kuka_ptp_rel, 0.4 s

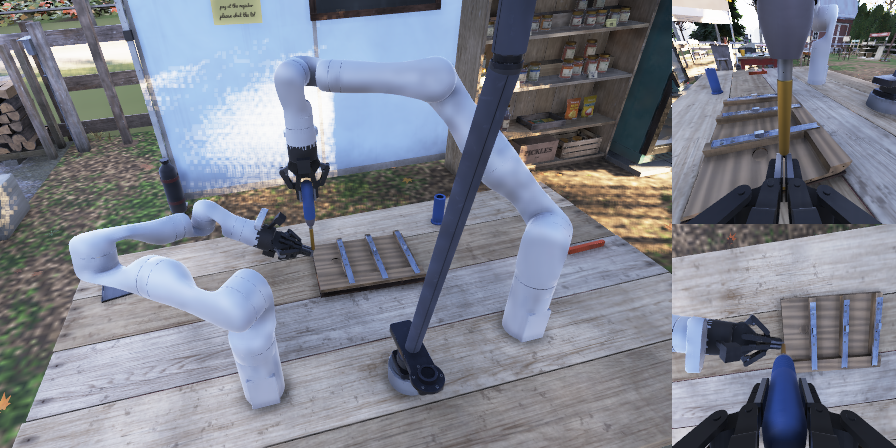R joints 44 44 -21 48 14 91 -68, 423 137 1047, -1 -1 -100, -14 -99 1, 32. L joints -50 94 -76 97 22 59 93, 430 160 849, -32 -88 -36, -94 34 1, 2. Camera -545 268 1596, 81 -17 -56, -24 -97 -5

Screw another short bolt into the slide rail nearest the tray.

R: GRIP(22.3)
L: GRIP(17.0)
